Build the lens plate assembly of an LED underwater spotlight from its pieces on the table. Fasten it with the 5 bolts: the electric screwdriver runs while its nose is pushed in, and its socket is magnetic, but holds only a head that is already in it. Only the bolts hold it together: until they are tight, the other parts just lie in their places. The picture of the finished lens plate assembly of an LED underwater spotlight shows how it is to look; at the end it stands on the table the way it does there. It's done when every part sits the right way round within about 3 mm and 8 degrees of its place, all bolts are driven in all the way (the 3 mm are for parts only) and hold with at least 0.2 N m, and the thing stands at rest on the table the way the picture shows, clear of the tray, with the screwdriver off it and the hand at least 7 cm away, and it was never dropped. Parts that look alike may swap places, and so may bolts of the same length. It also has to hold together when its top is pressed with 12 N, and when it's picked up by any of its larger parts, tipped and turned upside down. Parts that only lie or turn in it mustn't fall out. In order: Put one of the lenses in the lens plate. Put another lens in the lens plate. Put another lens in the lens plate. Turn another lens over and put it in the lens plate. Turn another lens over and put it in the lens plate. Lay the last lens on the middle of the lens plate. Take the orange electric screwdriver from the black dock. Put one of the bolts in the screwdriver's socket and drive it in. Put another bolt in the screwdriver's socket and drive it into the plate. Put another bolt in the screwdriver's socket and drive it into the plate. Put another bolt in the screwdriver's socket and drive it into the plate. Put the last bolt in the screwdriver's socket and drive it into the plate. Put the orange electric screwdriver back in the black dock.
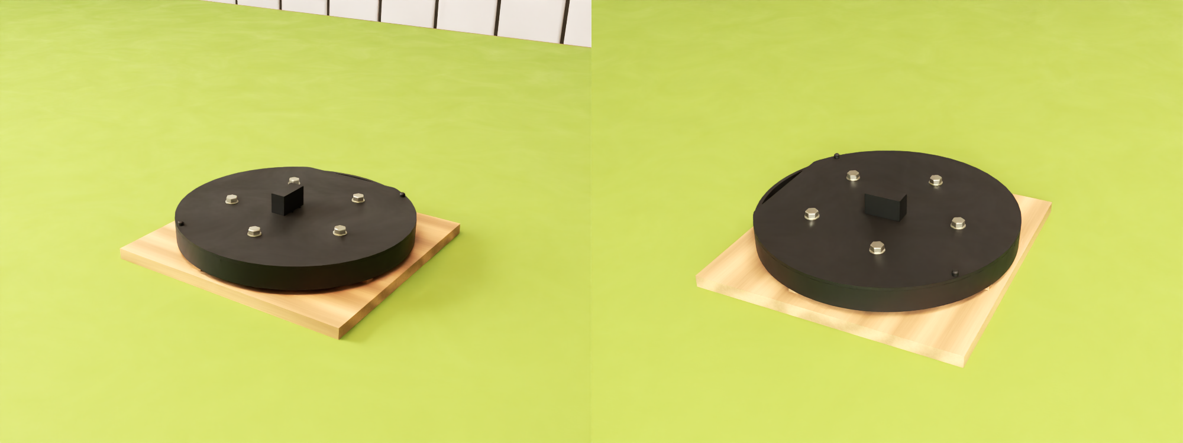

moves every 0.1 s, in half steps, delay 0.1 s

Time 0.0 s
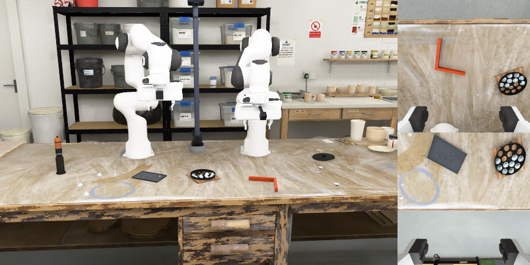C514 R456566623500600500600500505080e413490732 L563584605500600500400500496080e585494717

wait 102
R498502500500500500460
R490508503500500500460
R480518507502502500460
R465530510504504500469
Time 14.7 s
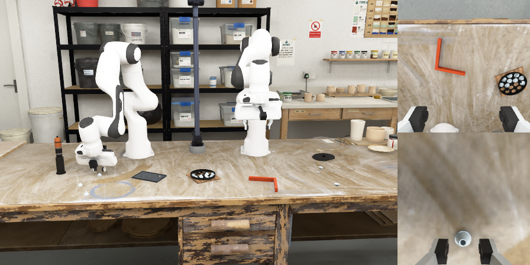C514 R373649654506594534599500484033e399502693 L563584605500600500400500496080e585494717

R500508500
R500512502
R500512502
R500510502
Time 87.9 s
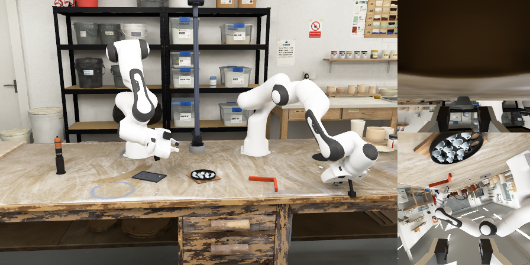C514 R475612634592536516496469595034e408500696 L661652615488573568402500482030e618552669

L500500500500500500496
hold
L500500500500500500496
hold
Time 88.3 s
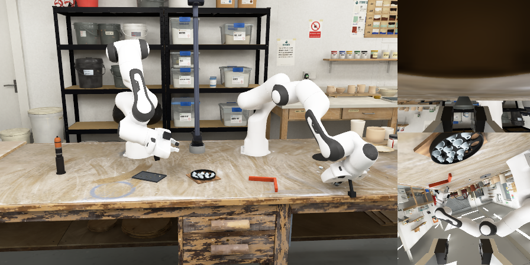C514 R475612634592536516496469595034e408500696 L661652615488573568402500482022e618552669

L500500500500500500496
L500500500500500500505
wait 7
L500492500
L500482500
L498464500
L496448504
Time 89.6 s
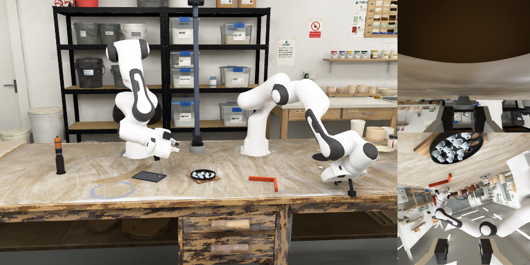C514 R475612634592536516496469595034e408500696 L661650615488573568402500482022e618551670

L484444505500500506500
L464452504499500512500
L437468508501500520500
L415478513500500526500
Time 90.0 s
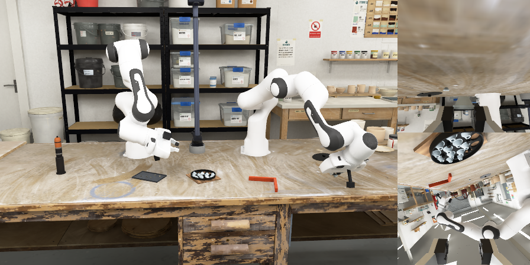C514 R475612634592536516496469595034e408500696 L657640616485572567402496482022e616542672

L401482518498500532500
L393480519498498534500
L391478519498498534500
L391476517500498534500
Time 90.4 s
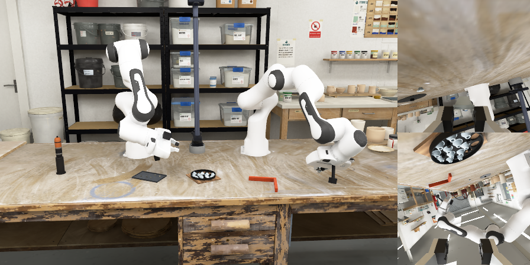C514 R475612634592536516496469595034e408500696 L638636619471568567404476483022e614533675

L389476515500500534500
L387476515498500536500
L387478515498498536500
L389478515500498534500
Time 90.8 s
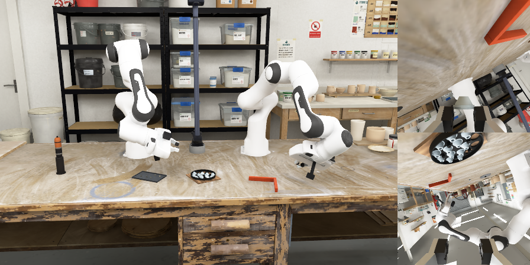C514 R475612634592536516496469595034e408500696 L615631623455560566413453484022e611527678

L391478515500498534500
L391476513498500534500
L393476511498498534500
L389476511500498534500
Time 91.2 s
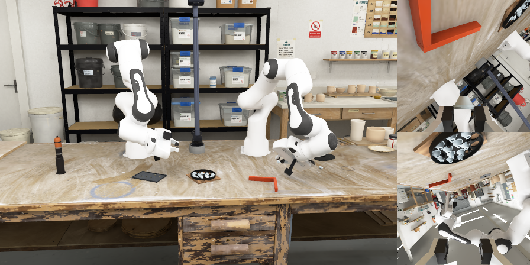C514 R475612634592536516496469595034e408500696 L592626626442548566427434484022e609523680

L391478515500498536500
L393478517498500536500
L395478519498498534500
L395478519500498534500
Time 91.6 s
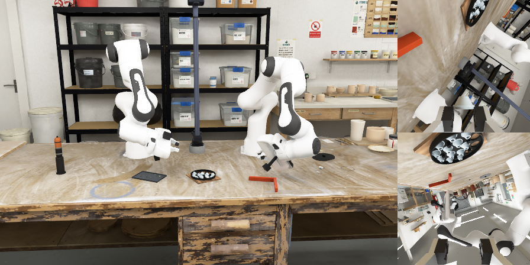C514 R475612634592536516496469595034e408500696 L569622629432533566445418485022e607522681

L397478515500498534500
L399478514500500534500
R504500500 L397474513498500534500
R510500501 L393472513498498534500
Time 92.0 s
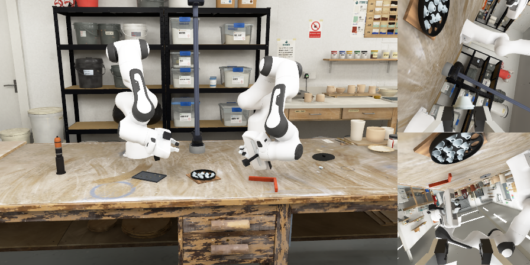C514 R475612634592536516496469595034e408500696 L548617632426516565467407485022e604523679

R524502502 L393472511500498534500
R538502502 L393478511500498534500
R548502503 L403484510500498528500
R552500501 L413490508501498520500
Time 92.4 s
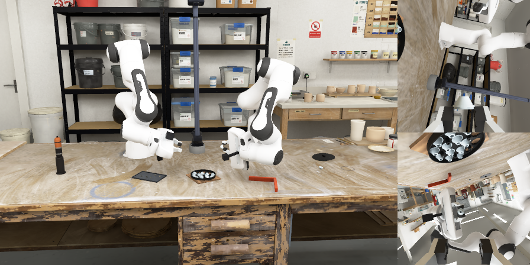C514 R480613634592536516496469595034e409500695 L526611635424499565490401486022e601526676

R552498501 L426494505499498512500
R552498501 L432496504500498506500
R544498503 L444498498
R530500504 L460500497
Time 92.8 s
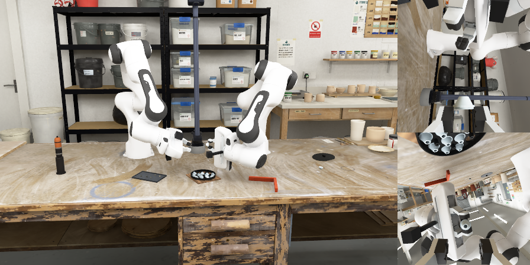C514 R490612634592536516496469595034e412501693 L509609637425491565500401487022e596530673

R516500501 L478500497
R506500500
hold
hold
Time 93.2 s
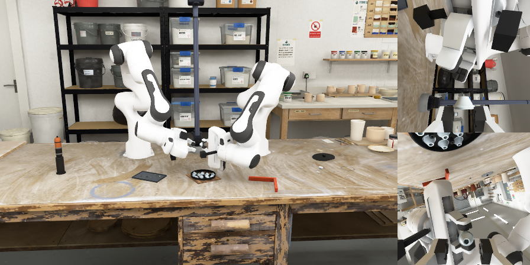C514 R495612635592536516496469595034e413502692 L504609636425491565500401486022e594531672

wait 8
R504498500
R512496503
R518496505
R520496505
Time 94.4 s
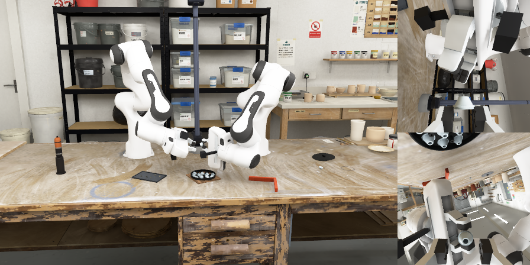C514 R496612635592536516496469595034e414502693 L504609636424491565500401486022e594531672

R518498503
R518498501
R516500501
R514502501
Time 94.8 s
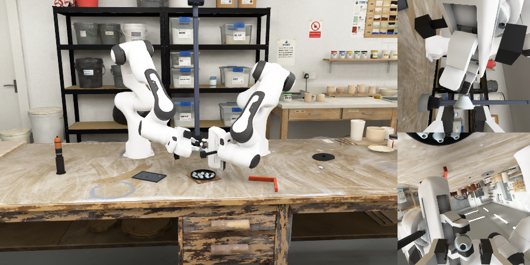C514 R499611636592536516496469595034e415502693 L504609636424491565500401486022e594531672

R508502501
R506500500
hold
R506500500
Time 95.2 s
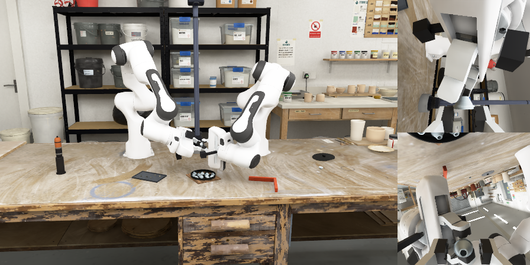C514 R501612636592536516496469595034e416502692 L504609636424491565500401486022e594531672

R504500498
hold
hold
hold
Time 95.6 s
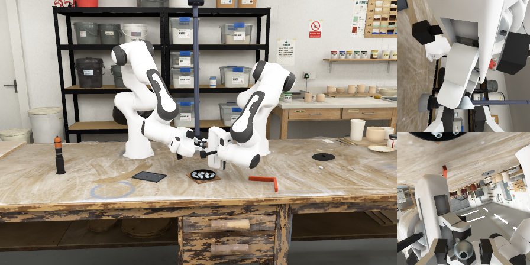C514 R502611636592536516496469595034e416502692 L504609636424491565500401486022e594531672

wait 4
R500500500500500502496
hold
R500500500500500500496
R500500500500500500496
hold
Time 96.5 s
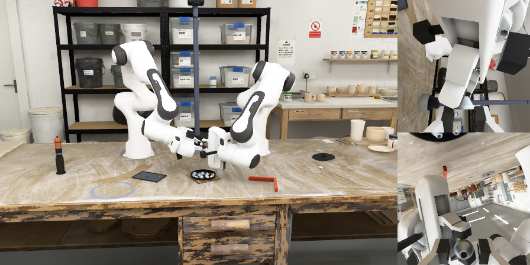C514 R502611635592536516496469595030e416502692 L504609636424491565500401486022e594531672

R500498500500500500496
R500500500500500500496
R500500500500500500496
R500500500500500500496
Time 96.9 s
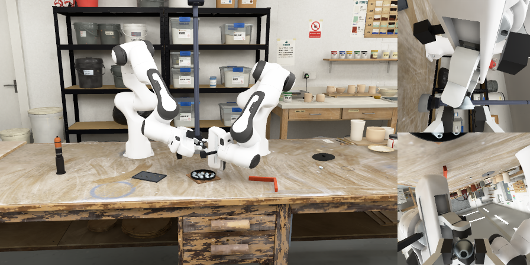C514 R502611635592537516496469595022e416502692 L504609636424491565500401486022e594531672

hold
R500500500500500500496
R500500500500500500505
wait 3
L500500500500500500514
L500500500500500500512
hold
hold
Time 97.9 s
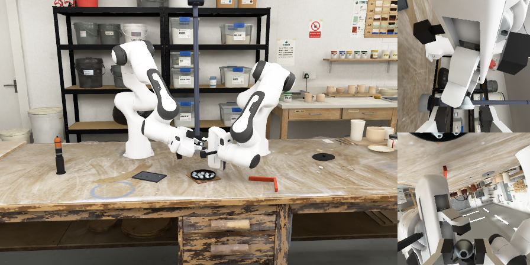C514 R502611635592537516496469595022e416502692 L504609636424491565500401486034e594531672

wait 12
L506500498
L516502499
L534502498
L550500499
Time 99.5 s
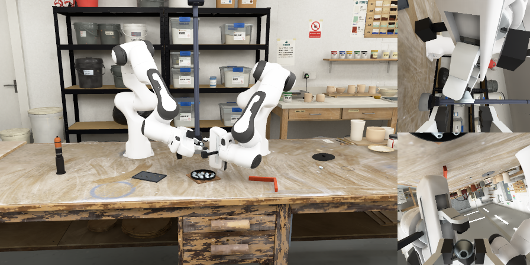C514 R502611635592537516496469595022e416502692 L506610636424491565500401486034e595531672

R494500500 L572502505500500496500
R486500499 L591506512501502488500
R478504499499498508500 L605510513501502480500
R478510503501494520500 L609514513500500472500
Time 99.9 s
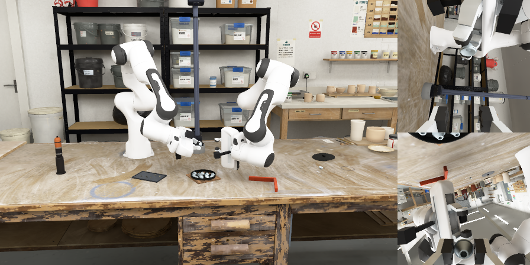C514 R500611635592537516496469595022e416502692 L522611638424495565495401486034e600527675

R486514507502492534500 L607518513500500470500
R499518512503488546500 L603520513502502468500
R509522515501486554500 L603524515502502468500
R511524513498484558500 L603524515500502466500
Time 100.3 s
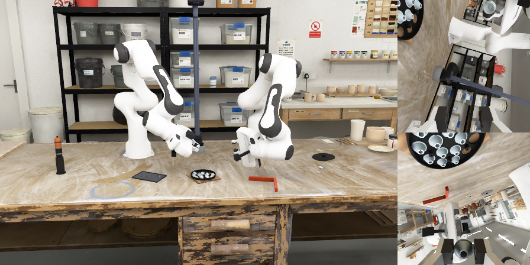C514 R498615637578558523498466594022e418500696 L544614640424510564474405485034e604520682

R511522513494482556500 L605524517500502466500
R511522513492482556500 L607522515502502466500
R513522515491480554500 L609522517502502468500
R513522515491478554500 L603524519502502468500
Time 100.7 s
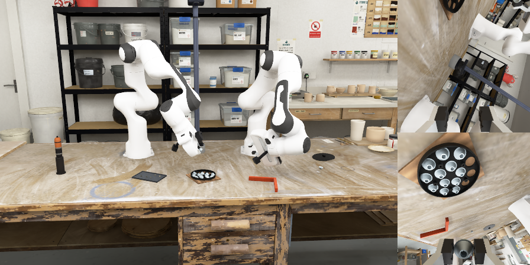C514 R500619640546584528499469595022e424500698 L566619643429527565452414484034e606515687

R511522515489476553500 L601524521500502466500
R513522515487476551500 L603522521500502466500
R513524517485474549500 L605520523502502466500
R513524519483470549500 L606520527502502466500
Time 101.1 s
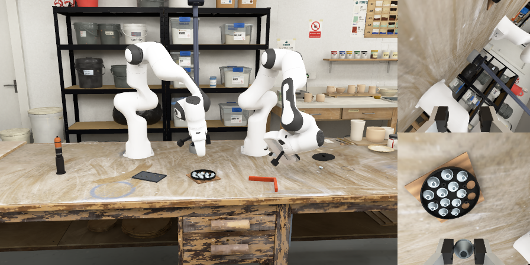C514 R503624643509596526494475597022e431502697 L588624648437542565434427483034e608511691

R511524517481468547500 L604520529500502466500
R511524513479468545500 L604520527500502468500
R511524511477466543500 L604522527502502468500
R515524513475462539500 L608522531502502466500
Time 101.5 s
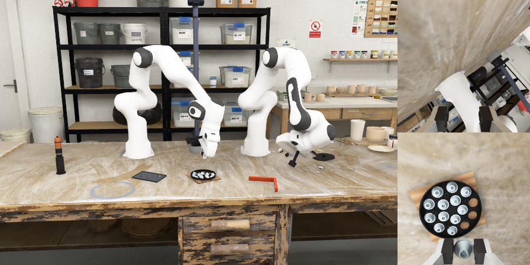C514 R505629646473596511479483596022e440507696 L609628654448555566419444482034e610509694

R515522515474460536500 L606522531500502466500
R515522515472458532500 L606522531500502466500
R515522513472456528500 L604522531502500466500
R517522513472454524500 L602520535502502466500
